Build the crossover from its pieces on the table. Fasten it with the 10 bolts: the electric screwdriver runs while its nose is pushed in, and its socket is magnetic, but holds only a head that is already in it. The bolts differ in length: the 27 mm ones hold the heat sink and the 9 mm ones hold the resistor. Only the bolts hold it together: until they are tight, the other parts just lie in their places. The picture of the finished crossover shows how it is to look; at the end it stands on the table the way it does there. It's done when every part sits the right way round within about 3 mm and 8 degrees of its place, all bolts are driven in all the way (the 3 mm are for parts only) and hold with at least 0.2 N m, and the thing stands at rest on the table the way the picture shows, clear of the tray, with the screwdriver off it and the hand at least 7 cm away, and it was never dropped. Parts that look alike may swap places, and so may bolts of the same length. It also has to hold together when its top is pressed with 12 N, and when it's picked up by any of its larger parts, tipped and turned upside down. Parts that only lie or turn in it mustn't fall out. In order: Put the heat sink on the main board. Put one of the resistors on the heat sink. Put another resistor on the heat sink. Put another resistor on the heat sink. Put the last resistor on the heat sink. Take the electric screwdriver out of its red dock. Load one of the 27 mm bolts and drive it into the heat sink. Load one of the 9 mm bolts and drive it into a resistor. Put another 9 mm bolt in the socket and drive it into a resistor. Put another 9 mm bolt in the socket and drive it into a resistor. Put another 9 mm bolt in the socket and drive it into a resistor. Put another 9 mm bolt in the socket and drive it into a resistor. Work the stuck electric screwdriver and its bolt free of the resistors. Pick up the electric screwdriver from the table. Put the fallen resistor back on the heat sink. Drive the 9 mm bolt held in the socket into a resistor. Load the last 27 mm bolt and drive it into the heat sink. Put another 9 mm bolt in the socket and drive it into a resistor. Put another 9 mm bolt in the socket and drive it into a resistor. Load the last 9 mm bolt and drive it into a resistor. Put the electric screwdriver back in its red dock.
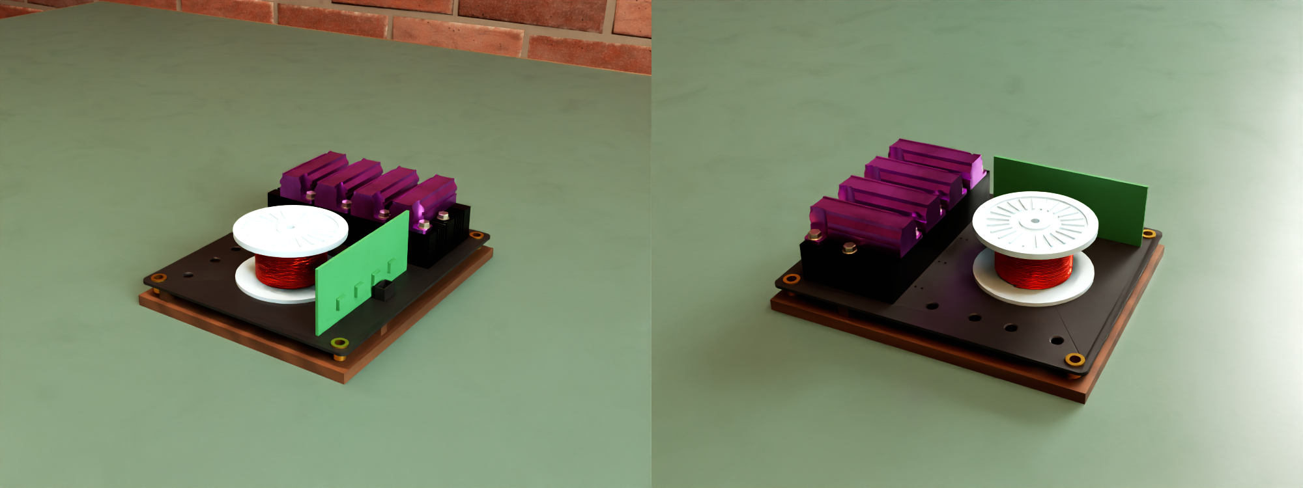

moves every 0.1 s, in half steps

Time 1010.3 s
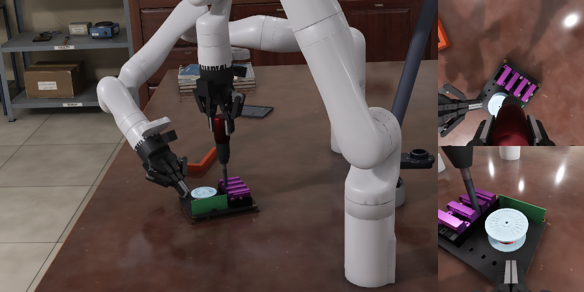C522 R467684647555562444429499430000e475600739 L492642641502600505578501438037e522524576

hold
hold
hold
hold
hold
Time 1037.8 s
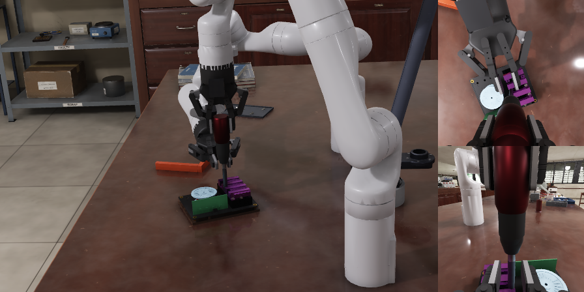C522 R490667648521518404402500479024e500620791 L491642641500600505600500494037e527523579

hold
hold
hold
hold
hold
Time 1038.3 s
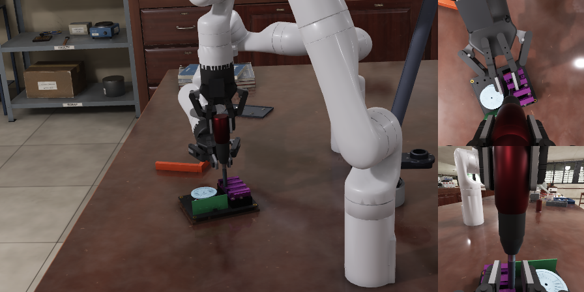C522 R490667648521518404402500479024e500620791 L491642641500600505600500494037e527523579

hold
hold
hold
hold
hold
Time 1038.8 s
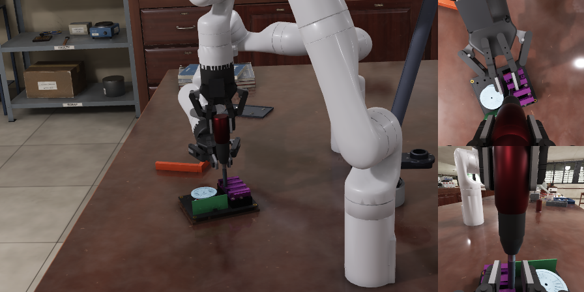C522 R490667648521518404402500479024e500620791 L491642641500600505600500494037e527523579

hold
hold
hold
hold
hold
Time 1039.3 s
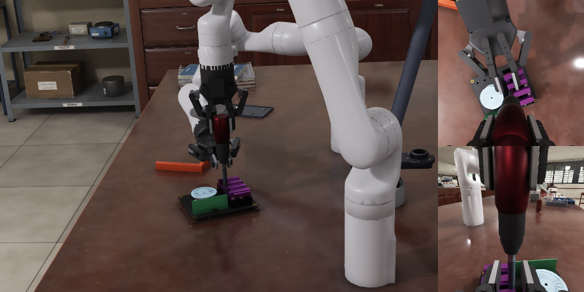C522 R490667648521518404402500479024e500620791 L491642641500600505600500494037e527523579

hold
hold
hold
hold
hold
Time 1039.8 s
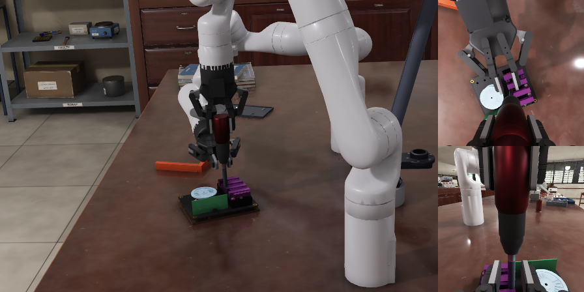C522 R490667648521518404402500479024e500620791 L491642641500600505600500494037e527523579

hold
hold
hold
hold
hold
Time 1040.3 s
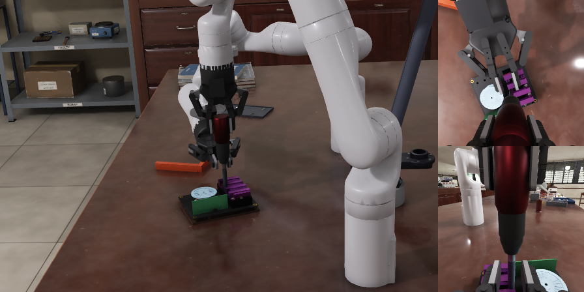C522 R490667648521518404402500479024e500620791 L491642641500600505600500494037e527523579

hold
hold
hold
hold
hold
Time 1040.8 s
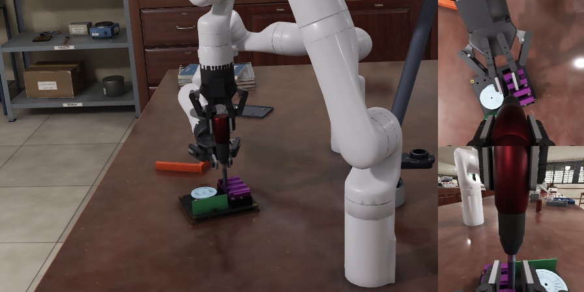C522 R490667648521518404402500479024e500620791 L491642641500600505600500494037e527523579

hold
R501500496
R504500483
R506500473
R504502471
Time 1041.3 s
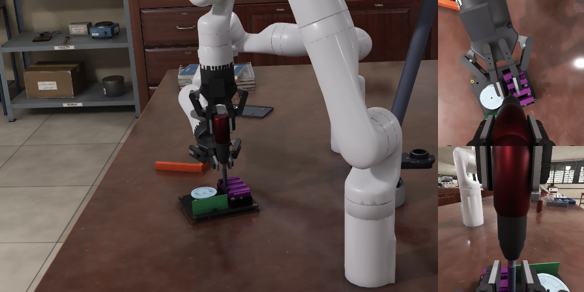C522 R491667645521517404402500479024e498621789 L491642641500600505600500494037e527523579

R502504475
R503504479
R504502487
hold
hold
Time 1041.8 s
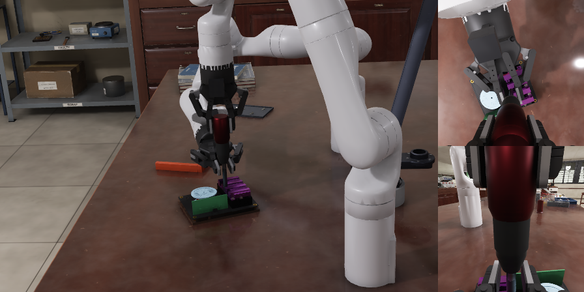C522 R492667640521518404402500479024e496623787 L491642641500600505600500494037e527523579

hold
R500500500500500500476
hold
hold
hold
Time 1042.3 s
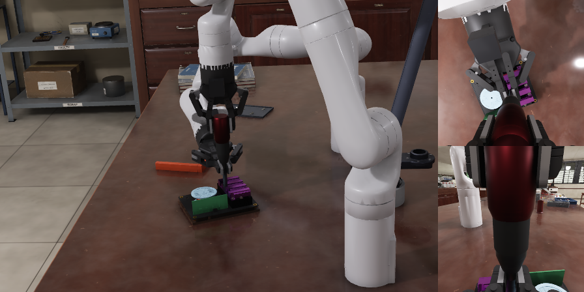C522 R492667640521517404402500479009e496623787 L491642641500600505600500494037e527523579

hold
hold
hold
hold
hold
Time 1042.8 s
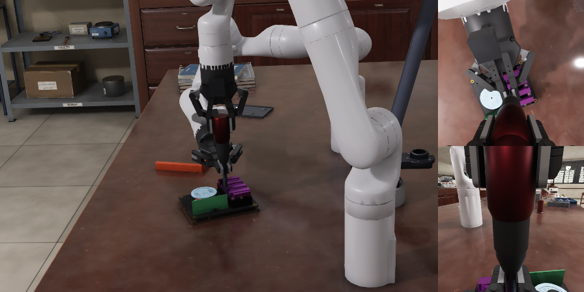C522 R492667640521517404402500479009e496623787 L491642641500600505600500494037e527523579

hold
hold
hold
hold
hold
